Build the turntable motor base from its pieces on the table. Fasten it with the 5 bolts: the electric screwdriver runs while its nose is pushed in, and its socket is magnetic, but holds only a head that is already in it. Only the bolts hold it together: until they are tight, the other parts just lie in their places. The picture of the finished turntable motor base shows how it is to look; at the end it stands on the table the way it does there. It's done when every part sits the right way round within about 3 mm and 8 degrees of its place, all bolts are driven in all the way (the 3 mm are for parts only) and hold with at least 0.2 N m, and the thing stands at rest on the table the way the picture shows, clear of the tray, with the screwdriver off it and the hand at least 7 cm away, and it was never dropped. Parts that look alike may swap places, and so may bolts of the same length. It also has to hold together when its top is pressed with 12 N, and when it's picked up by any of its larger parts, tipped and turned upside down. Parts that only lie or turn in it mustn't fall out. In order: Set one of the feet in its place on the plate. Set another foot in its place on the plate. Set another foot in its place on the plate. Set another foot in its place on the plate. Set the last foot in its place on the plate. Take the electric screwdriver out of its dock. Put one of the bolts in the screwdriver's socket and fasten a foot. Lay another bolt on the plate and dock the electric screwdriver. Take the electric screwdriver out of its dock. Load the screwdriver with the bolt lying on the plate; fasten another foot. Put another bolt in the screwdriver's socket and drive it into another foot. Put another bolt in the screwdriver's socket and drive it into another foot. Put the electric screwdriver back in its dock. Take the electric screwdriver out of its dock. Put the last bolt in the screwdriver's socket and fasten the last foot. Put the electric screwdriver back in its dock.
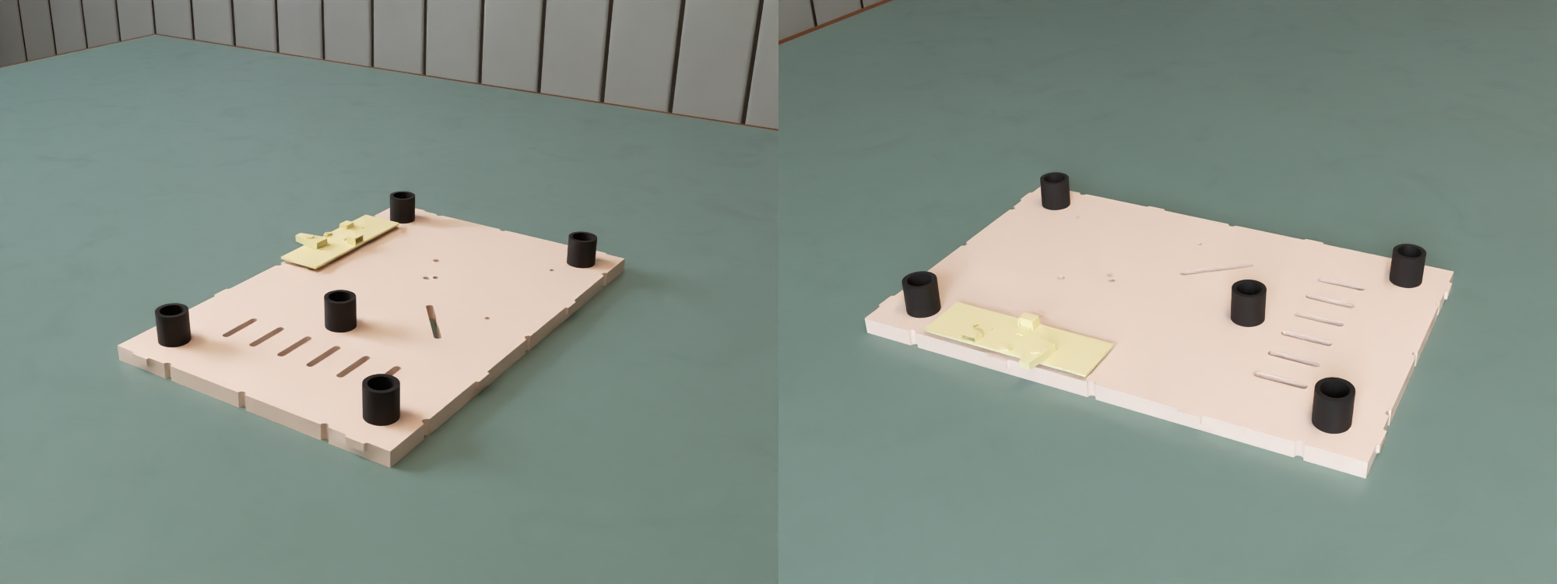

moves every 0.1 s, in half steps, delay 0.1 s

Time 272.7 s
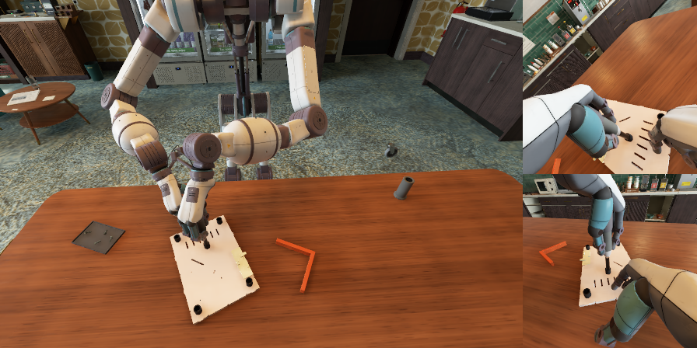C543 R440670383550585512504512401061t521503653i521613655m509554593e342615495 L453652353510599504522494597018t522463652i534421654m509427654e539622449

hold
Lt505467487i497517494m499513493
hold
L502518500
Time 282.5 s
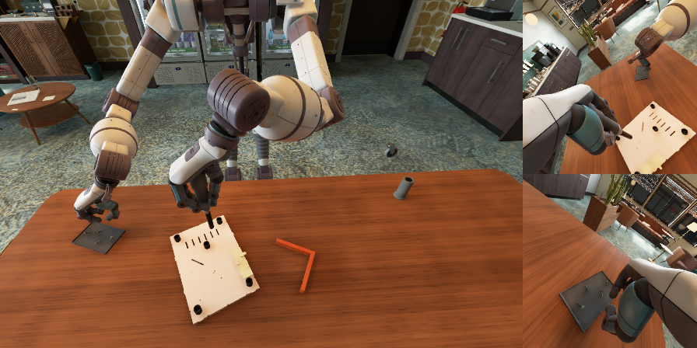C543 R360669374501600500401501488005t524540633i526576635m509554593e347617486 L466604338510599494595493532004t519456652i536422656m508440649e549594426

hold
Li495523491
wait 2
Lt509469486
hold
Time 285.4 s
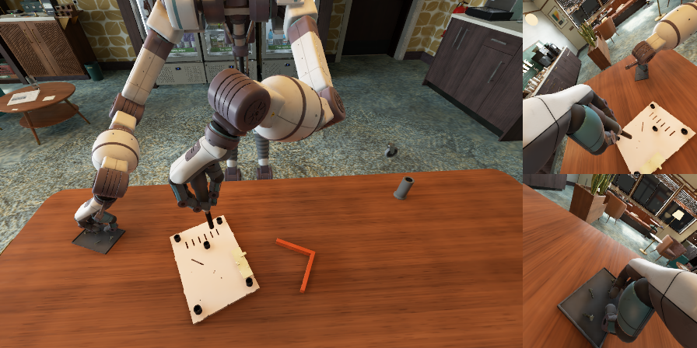C543 R355681371500600499400500504005t524540633i527575635m509554593e354620482 L467604338510599494595493532005t521456652i534420656m508441649e549594426

R500504500i500499500
Rt501504499i501497499m500500498
R500502500t501505498i501495498m500499496
Rt500503499i500497499 Lt507469486
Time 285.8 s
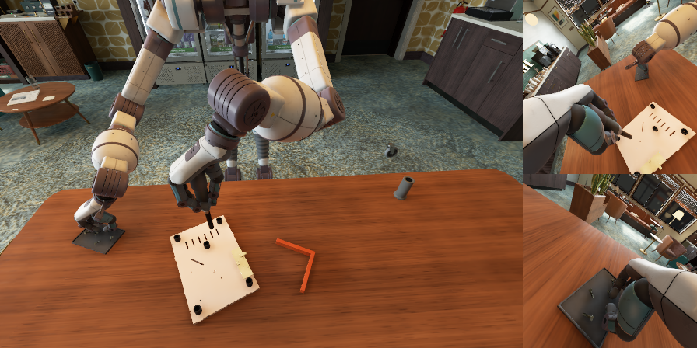C543 R355681371500600499400500504002t524542633i527574635m509554592e354620482 L466604338510599494595493532005t521456652i534420656m508441649e549594426

Rt500503499i500497499m500500496
Rt500503499i500497499m500500496
Rt500503499m500500496 Li496526490
R500502500t500503499i500497499m500500496
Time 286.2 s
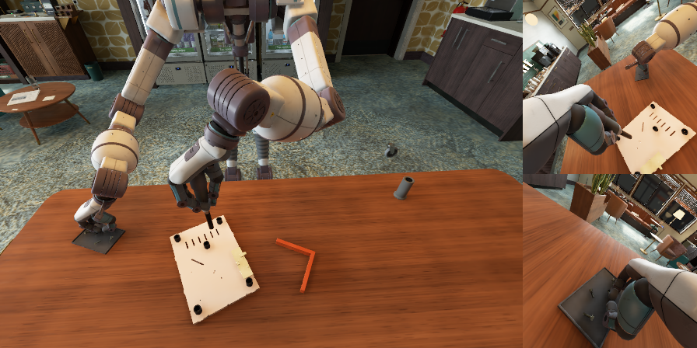C543 R355681371501600499400501504000t525546632i527570634m509554587e354620482 L466603338510599494595493532005t521456652i534420656m508441649e549594426

Rt500503500i500498500m500500496
R500504500t500501501i500499501m500500496
Rt500502500i500498500m500500497
R500504502t500503499i500497499m500501497
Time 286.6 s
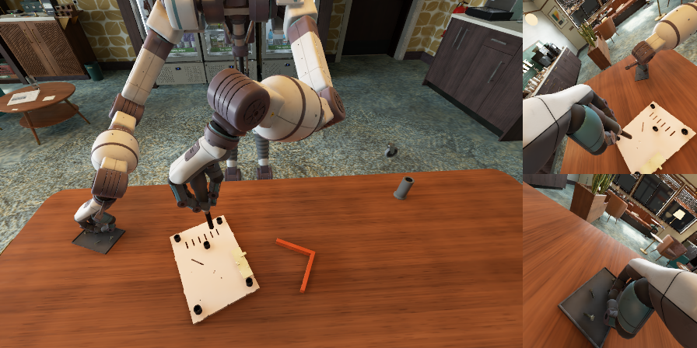C543 R355681371501600499400501504000t525549631i528568634m509554582e354620482 L466604338510599494595493532005t521456652i534421656m508441649e549594426

R500504502
Rm500502499
R500504500m500501499
Ri500498500
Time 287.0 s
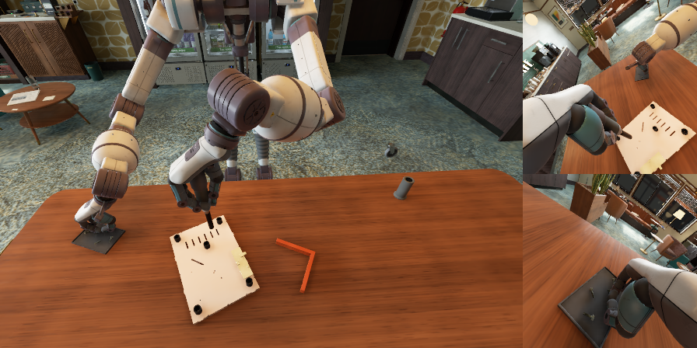C543 R355681371501600499400501504000t524550631i528566633m509555579e354621482 L466604338510599494595493532005t521456652i534421656m508441649e549594426

Lm500502499
hold
Rt500503499e623588527
Ri500498499
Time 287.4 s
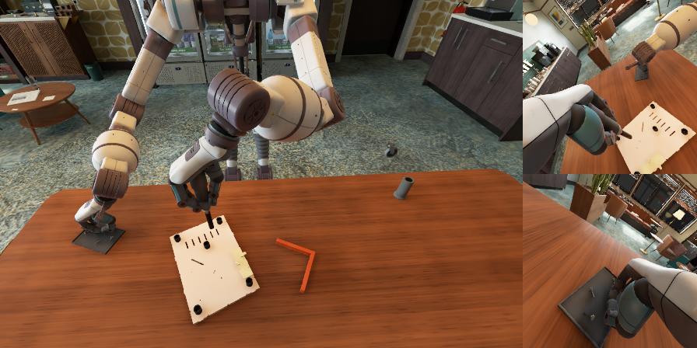C543 R355681371501600499400501504000t524550631i528566633m509556578e354621482 L466604338510599494595493532005t521456652i534421656m508441649e549594426

Ri501497499
hold
R498502500t501503499
R498502500i500497499
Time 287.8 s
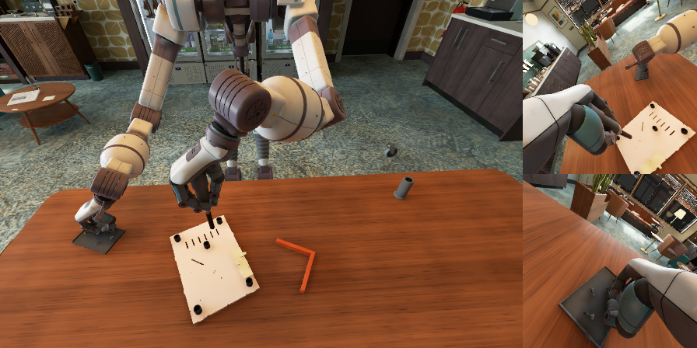C543 R355681371501600499400501503000t524550632i528566634m509556578e370632485 L467603338510599494595493532005t521456652i534421656m508441649e549594426

Rt501504499
hold
Li495526490
hold
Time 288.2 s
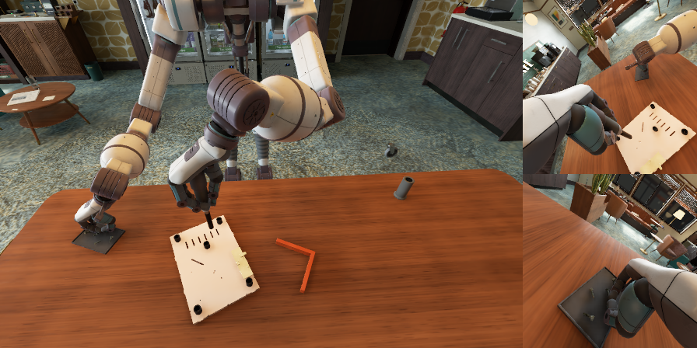C543 R355681371501600499400501503000t524550632i528565634m509556578e369632485 L466604338510599494595493532005t521456652i534421656m508441649e549594426

L498498500
Re527514502 Li497527490m500501499
hold
Rm500500501
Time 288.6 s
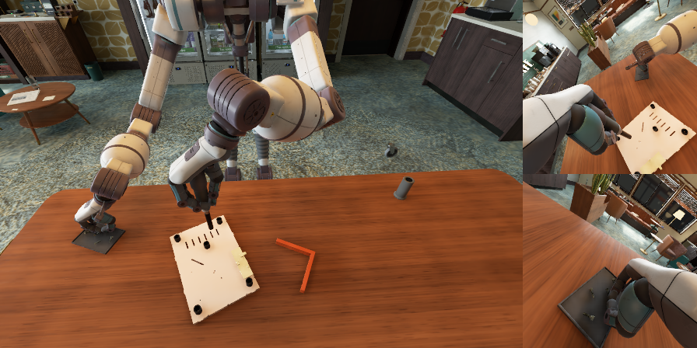C543 R355681371501600499400501503000t524550632i528565634m509556578e373633486 L466604338510599494595493532005t522456652i533420656m508441649e549594426

Rt500499500i500502500m500499505
Rt500493501i499508501m500498509
Rt500490501i499510501m500500508
Rt500492501i498510502m500500508
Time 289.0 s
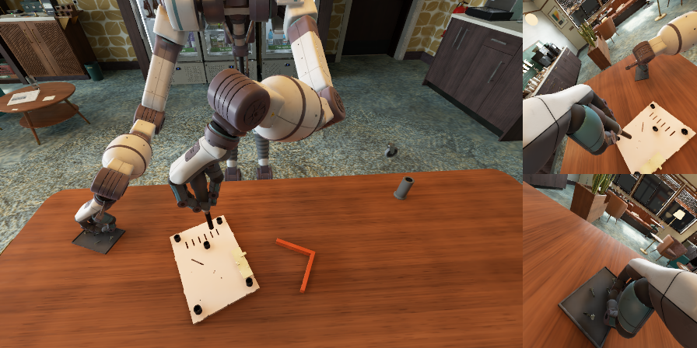C543 R355682371501600499400501503000t524546633i528569634m509554585e373633486 L466604338510599494595493532005t522456652i533420656m508441649e549594426

Ri499508502m500500507
Ri499503501 Lt506469486
hold
R500494500
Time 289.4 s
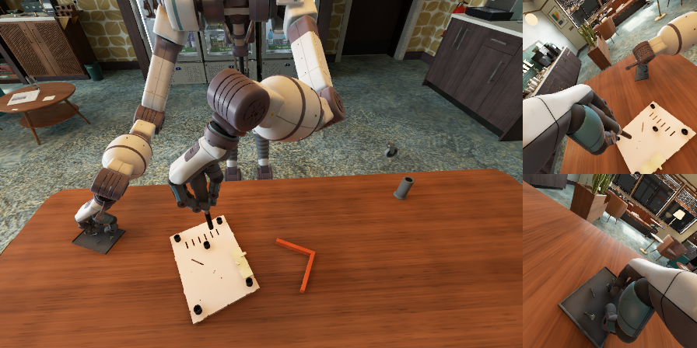C543 R355682371501600499400501503005t524540633i526577635m509554593e373633485 L466604338510599494595493532005t521456652i533420656m508441649e549594426

R500478502
R501460504
R508448511i500499500
R513452518
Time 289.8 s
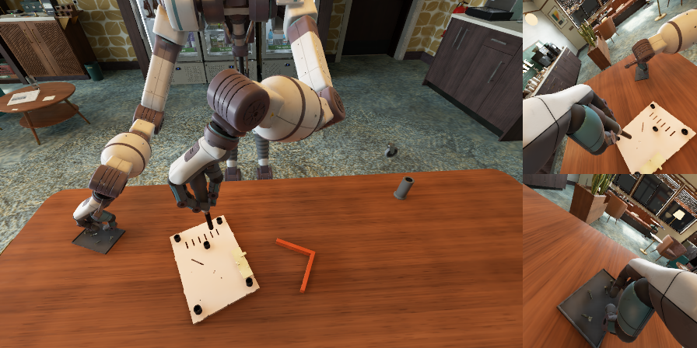C543 R355678371501600499400501503005t524540633i526578636m509554593e372633486 L466604338510599494595493532005t521456652i533420656m508441649e549594426

R517466520
R512480514
R507492507
hold
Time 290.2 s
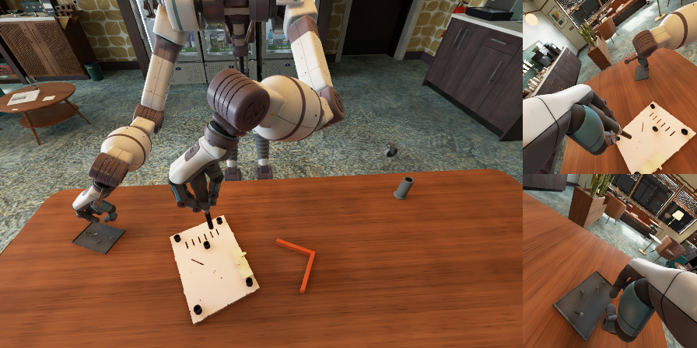C543 R358670374501600499400501503005t524540633i526577636m509554593e371633487 L466604338510599494595493532005t521456652i533420656m508441649e549594426

Lt506469486
hold
hold
Lm500501500
hold
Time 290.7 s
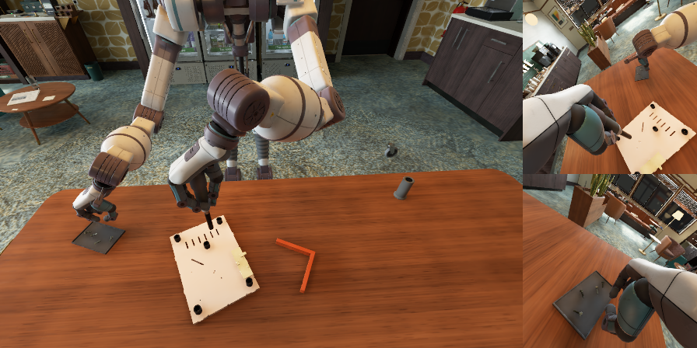C543 R358670374501600499400501503005t524540633i526577636m509554593e372633487 L466604338510599494595493532005t521456652i533420656m508441649e549594426

hold
Lt505469486
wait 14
Lt505469487
hold
hold
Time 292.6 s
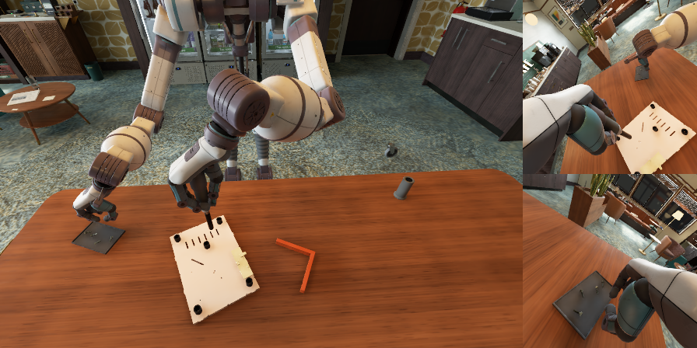C543 R358670374501600499400501503005t524540633i526577636m509554593e372633487 L466604338510599494595493532005t521456652i533420656m508441649e549594426

hold
hold
Lm500501499
hold
hold
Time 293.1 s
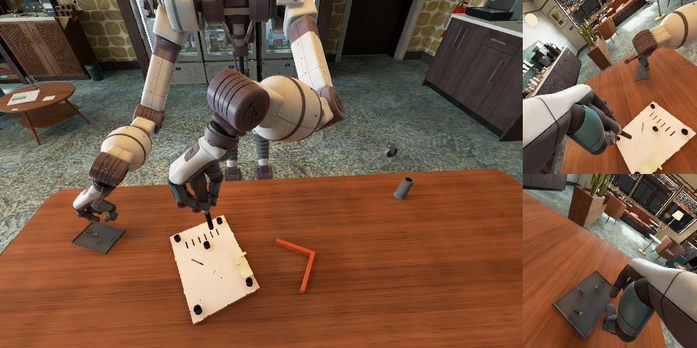C543 R358670374501600499400501503005t524540633i526577636m509554593e372633487 L466604338510599494595493532005t520456652i533420656m508441649e549594426

hold
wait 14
R500500500500496500500t500498500i500501500
R500500498500490500500
R501500496500482500500e476492514
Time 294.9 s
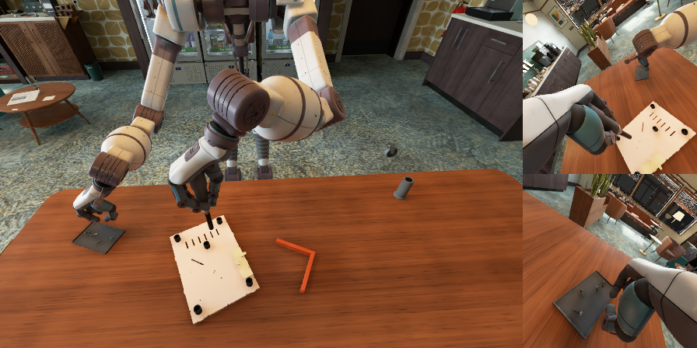C543 R358670374501600499400501502006t524539633i526577636m509554593e371633487 L466604338510599494595493532005t520456652i533420656m508441649e549594426

R501498496500472500500
R499498494500466500500
R499500494500462500500
R499500492498460500500
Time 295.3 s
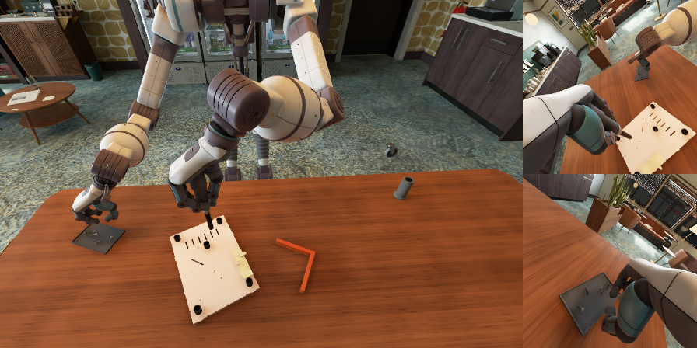C543 R358670373500600500402500482007t524538633i526578636m509554593e366631491 L466604338510599494595493532005t520456652i533420656m508441649e549594426

R501500494498460498500
R501498492498460498500
R501500494500460498500e455476525
R501500492500460498500
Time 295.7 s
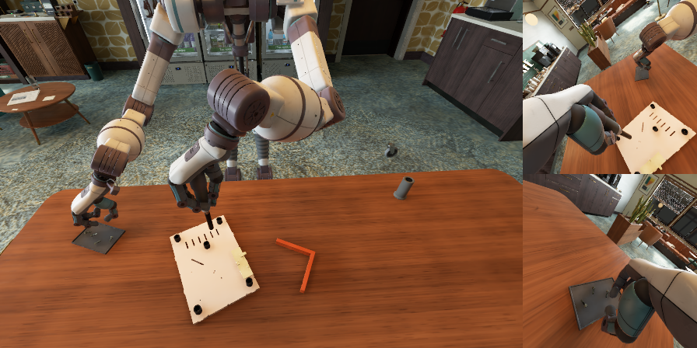C543 R359670371500600500410500455007t524538633i526578636m509554593e358628496 L466604338510599494595493532005t520456652i533420656m508441649e549594426

R499498492500460498500
R501498492498460498500
R501498492498460498500
R499498494498460498500
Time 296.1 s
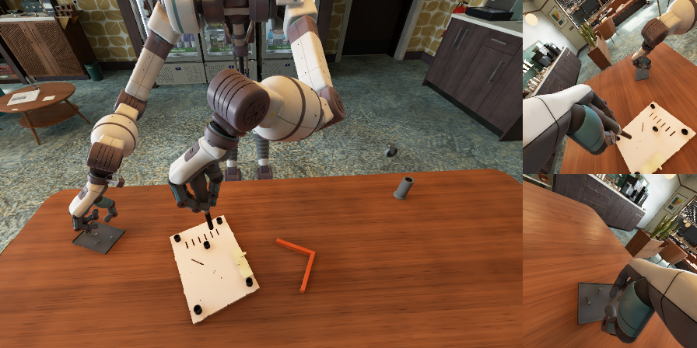C543 R359670369500600500429500430007t524538633i526578636m509554593e348622501 L466604338510599494595493532005t520456652i533420656m508441649e549594426

R499498494500462498500
R499500492500462498500e457464510
R501500492498460498500
R501500492498460498500
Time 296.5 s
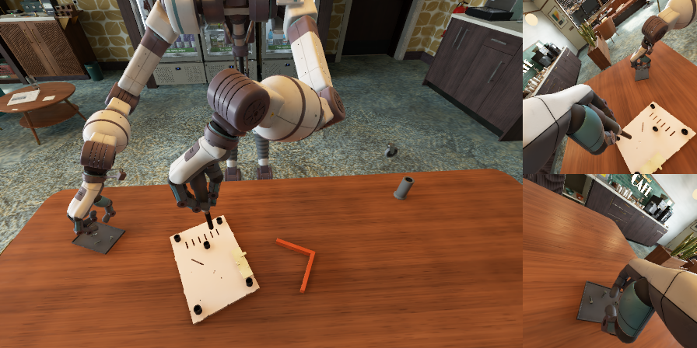C543 R359670368500600500450500413007t524538633i526578636m509554593e340615503 L466604338510599494595493532005t520456652i533420656m508441649e549594426

R501498492500460498500
R499498492500460498500
R499500492500460498500
R499500492500460498500
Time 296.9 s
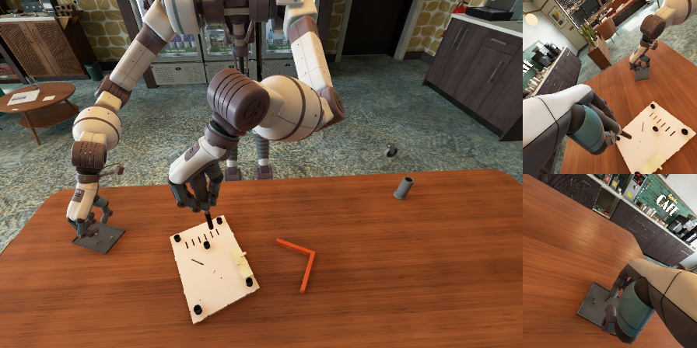C543 R359669366500600500476500403007t524538633i526578636m509554593e333607503 L466604338510599494595493532005t520456652i533420656m508441649e549594426

R499498490500460498500
R501498492500460498500
R499500492500460498500
R501500492500460498500
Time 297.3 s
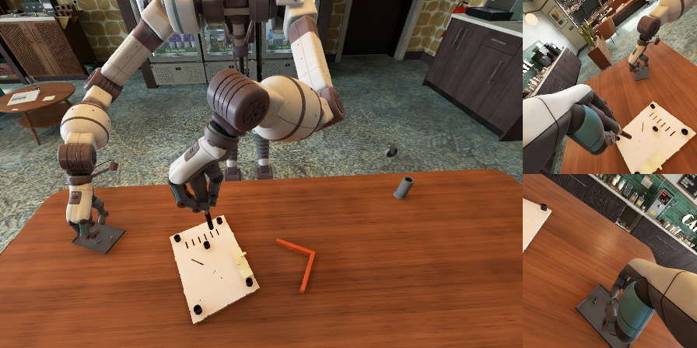C543 R360669365500600500501500400007t524538633i526578636m509554593e329601501 L466604338510599494595493532005t520456652i533420656m508441649e549594426

R499498490500462498500
R501498490500462498500
R501498490500460498500
R499500492500460498500
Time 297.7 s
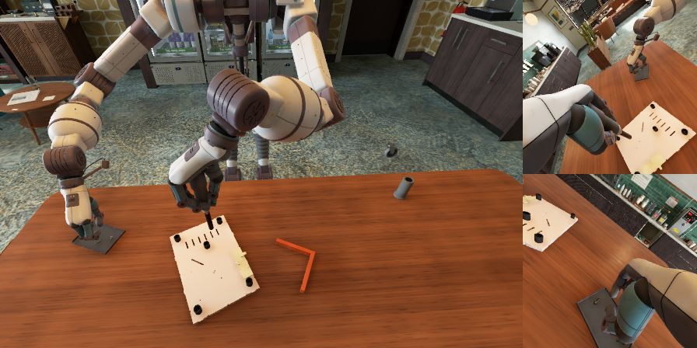C543 R360669363500600500527500404007t524538633i526578636m509554593e325595497 L466604338510599494595493532005t520456652i533420656m508441649e549594426

R499498492500460498500
R501500492500460498500
R501498490500460498500
R501500492500462500500
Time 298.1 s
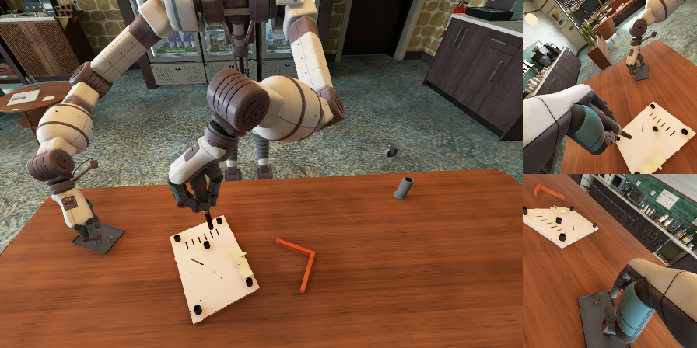C543 R360669361501600499553499415007t524538633i526578636m509554593e325592492 L466604338510599494595493532005t520456652i533420656m508441649e549594426

R501498492500462500500
R501500494502460500500
R501498492502460500500 Lm500501500
R501500492502462500500
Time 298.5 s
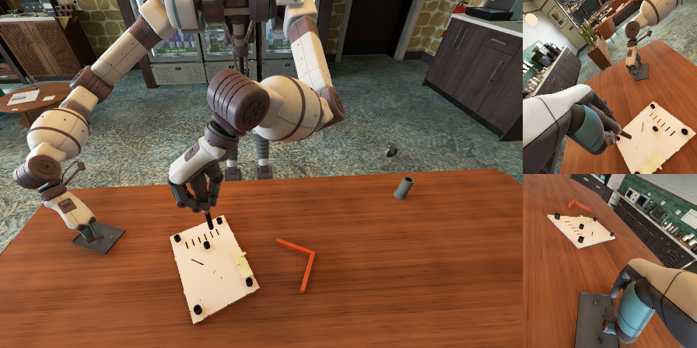C543 R360669360501600499574499433007t524538633i526578636m509554593e328594486 L466604338510599494595493532005t520456652i533420656m508441649e549594426

R503500492500462500500
R501500492500466500500
R501498494500472500500
R499500496502480500500
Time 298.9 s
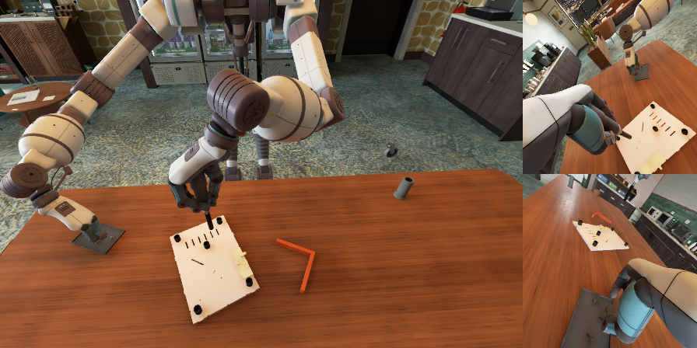C543 R360669358501600499590499456007t524538633i526578636m509554593e333596476 L466604338510599494595493532005t520456652i533420656m508441649e549594426

R499500496502486502500 Lm500501499
R500500498502492502500
hold
hold
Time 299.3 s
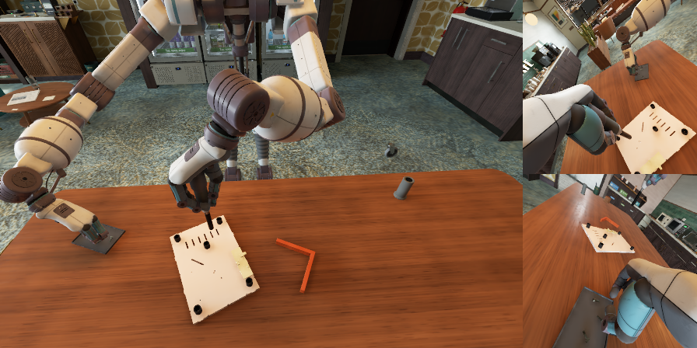C543 R360669357501600500593499462007t524538633i526578636m509554593e335596473 L466604338510599494595493532005t520456652i533420656m508441649e549594426

R500500502500500500500
hold
R500500500
hold
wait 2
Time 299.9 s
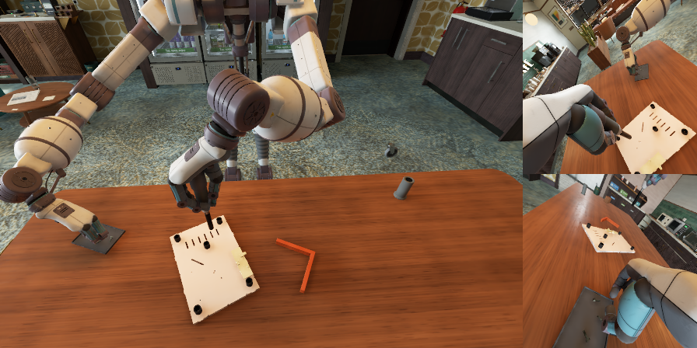C543 R360669357501600500593499462007t524538633i526578636m509554593e335596473 L466604338510599494595493532005t520456652i533420656m508441649e549594426

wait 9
R504504501
R509514507
R516526510
R520534513498500500500
R518534512
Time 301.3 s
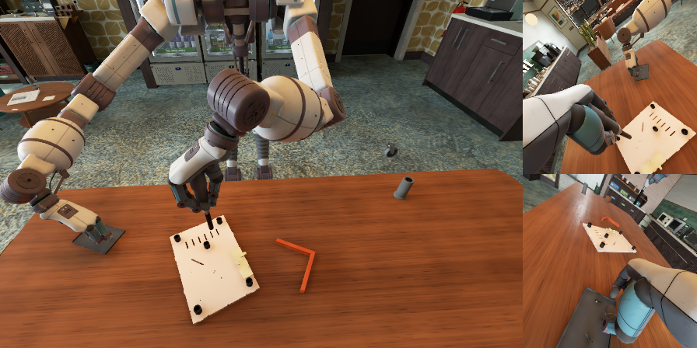C543 R362672358501600500593500462007t524538633i526578636m509554593e335597474 L466604338510599494595493532005t520456652i533420656m508441649e549594426

R511532508e505508503
R504526501
R502520500
R502516500
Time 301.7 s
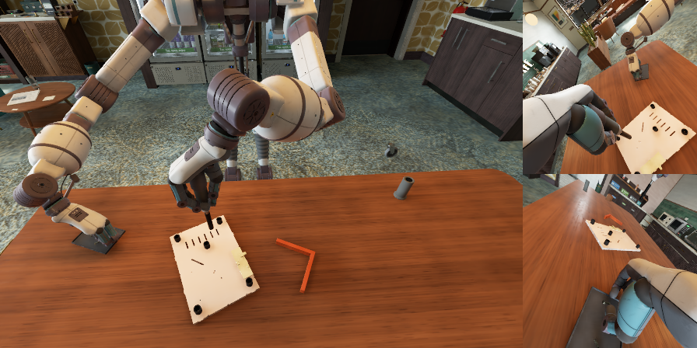C543 R364679360500600499593499462007t524538633i526578636m509554593e337599474 L466603338510599494595493532005t520456652i533420656m508441649e549594426

hold
hold
hold
hold
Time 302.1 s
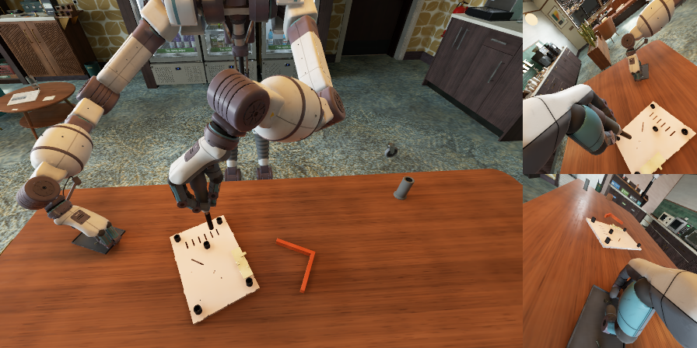C543 R365680360500600499593499462007t524538633i526578636m509554593e337600474 L466604338510599494595493532005t520456652i533420656m508441649e549594426

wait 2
R500502502
R500506502
R500508502
hold
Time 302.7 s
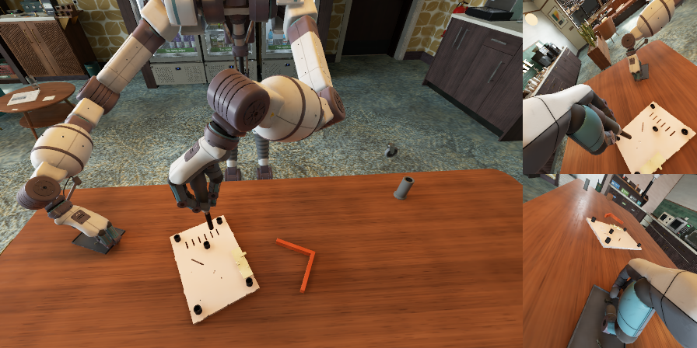C543 R365681360501600499593499462007t524538633i526577635m509554593e337600474 L466604338510599494595493532005t520456652i533420656m508441649e549594426

Ri500501500
Rt500501500
Ri500500501
R500502502t500504499i500498500m500500498
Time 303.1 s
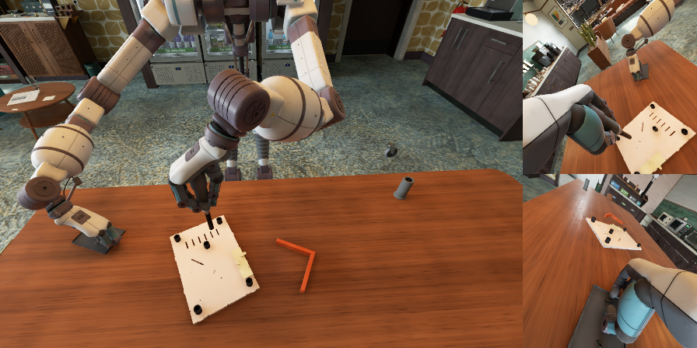C543 R365681360501600499592499462007t524538633i527577634m509554593e338600474 L466604338510599494595493532005t520456652i533420656m508441649e549594426

Rt501505498i501496499m500499496
Rt501506498i501495499
R498502500m500500496
Rt500503499m500500496
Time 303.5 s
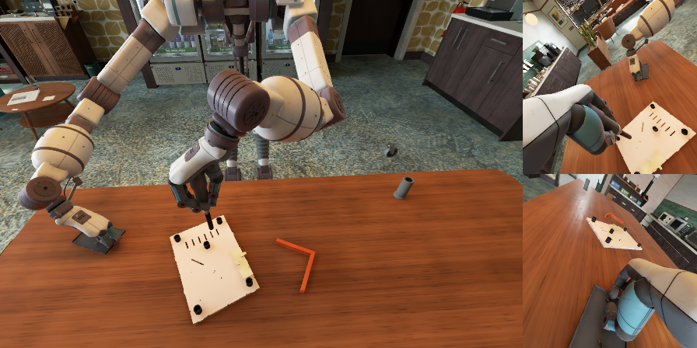C543 R365681360501600499593499462000t525544632i527572634m509553589e338600475 L466604338510599494595493532005t520456652i533420656m508441649e549594426

Rt500502500i500499500m500500496
R500500500t500502500i500498500m500500496
R500502500t500502500i500497500m500500496
R500504500t499497502i499502502m500501508
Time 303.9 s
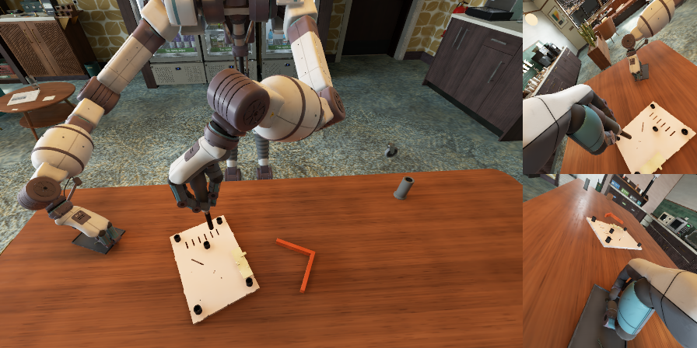C543 R365681360500600499593499462000t525546631i527571634m509553584e338600474 L466604338510599494595493532005t520456652i533420656m508441649e549594426

Rm500500508
R500504500t499498502i499502502m500501508 Lt506470487
Rt500501500
hold
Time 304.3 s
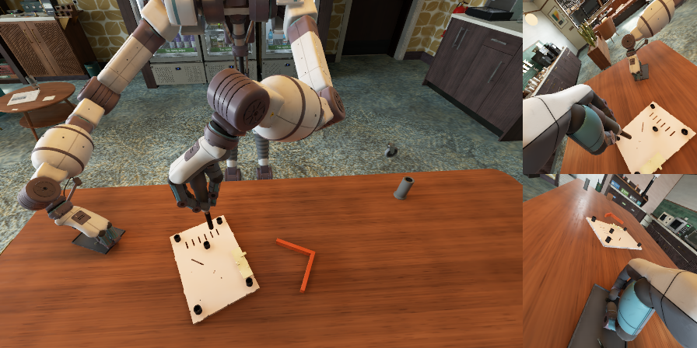C543 R364682360501600499593499462000t524545633i527570634m509554593e338600474 L466604338510599494595493532005t520456652i533420656m508441649e549594426

Rt500501500
R500502500
Ri500502502
hold
Rt500504500i500498501
Rt500505500i500496501
R500502502t500505500i500495500
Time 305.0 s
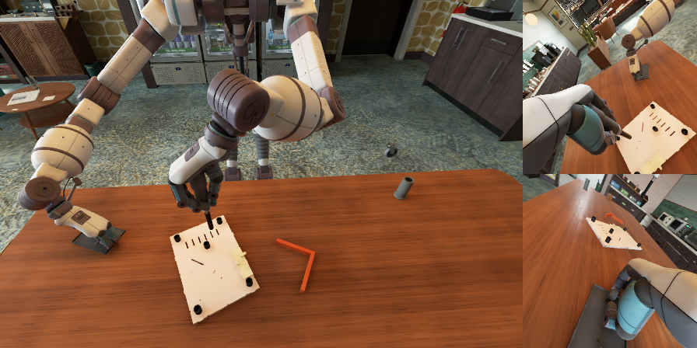C543 R365681360501600499593499462000t524547633i527569635m509554593e338600474 L466604338510599494595493532005t520456652i533420656m508441649e549594426

Rt500500499i500499500
Rt501502498i501498498m500500499
R500502500t501504497i501496497m500499496
Rt501506497
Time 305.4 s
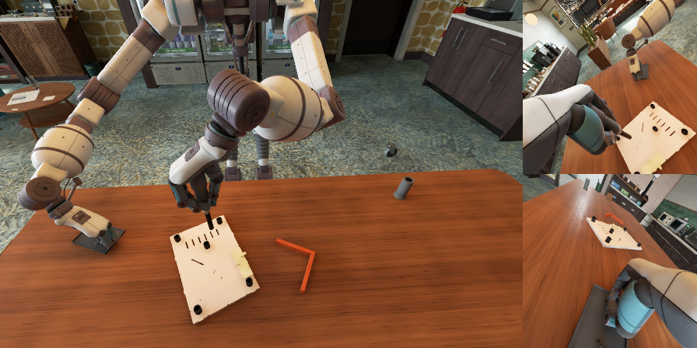C543 R365681360501600499593499462000t524548633i528567635m509554593e338600474 L466604338510599494595493532005t520456652i533420656m508441649e549594426

Rm500500496
Rm500500496
Rm500500496e548560509
Rm500500496
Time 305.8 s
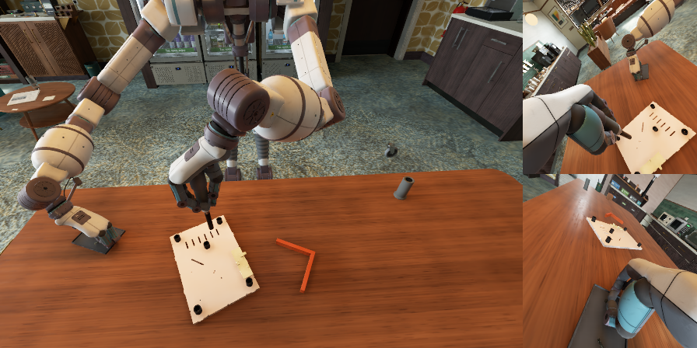C543 R364682360501600499593499462000t524548633i528567635m509554587e338600474 L466604338510599494595493532005t520456652i533420656m508441649e549594426

R503502506m500500496
R498488500m500500496
R500486500m500500496
R500486500m500501497 Lt507470487
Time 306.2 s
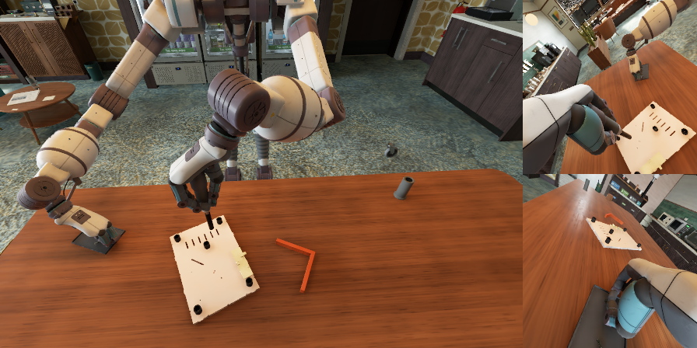C543 R365680360501600499593499462000t524549633i528568635m509554582e343607476 L466603338510599494595493532005t520456652i533420656m508441649e549594426

R500490500
Rm500502499
hold
Lm501500500
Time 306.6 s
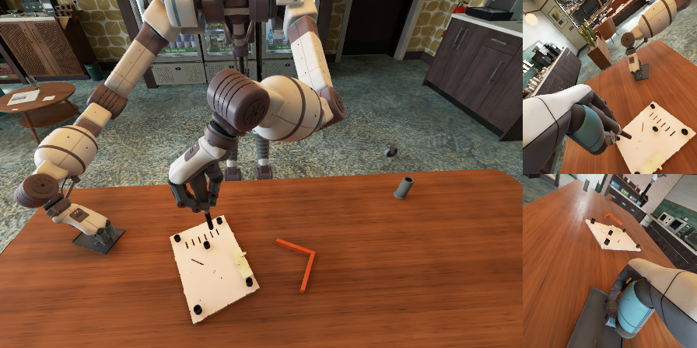C543 R365678360500600499593499462000t524549633i528568635m509555579e343607476 L466604338510599494595493532005t520456652i533420656m508441649e549594426

hold
hold
hold
hold
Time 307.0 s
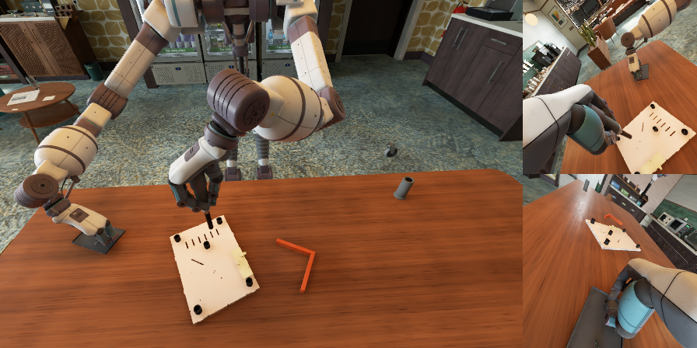C543 R364679360500600499593499462000t524549633i528568635m509556579e343607476 L466604338510599494595493532005t522456652i533420656m508441649e549594426

hold
Lt504469486
hold
hold
hold
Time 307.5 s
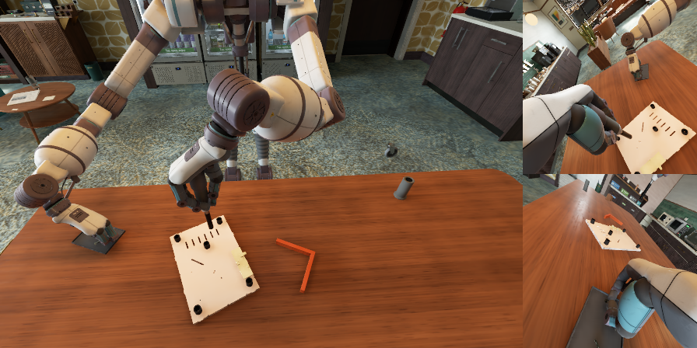C543 R365679360500600499593499462000t524549633i528568635m509556579e343607476 L466604338510599494595493532005t521456652i533420656m508441649e549594426

Lt504470487
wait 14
R500494502t502507497i501494497
R500480502t502509496i501493496
R500458500i501492496
R502432500502500498500
